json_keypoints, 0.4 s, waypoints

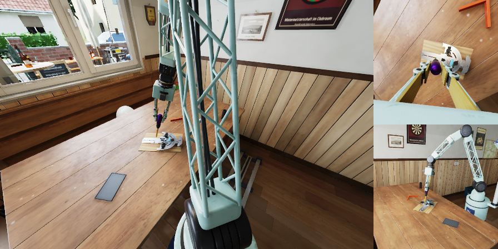R 574 -346 983, 23 13 -96, -79 -55 -26, 34. Base. Head -56 37. Camera 28 138 1456, 45 -67 -60, -83 -56 0
{"arm": {"points": [546.7, -361.5, 1098.8, 595.9, -331.2, 990.2, 553.0, -361.0, 976.0]}, "base": [0.0, 0.0, 0.000], "head": [-0.981, 0.641]}

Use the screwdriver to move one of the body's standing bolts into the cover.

{"arm": {"points": [540.1, -348.1, 1113.9, 554.9, -334.7, 995.1, 546.1, -352.6, 993.7]}}
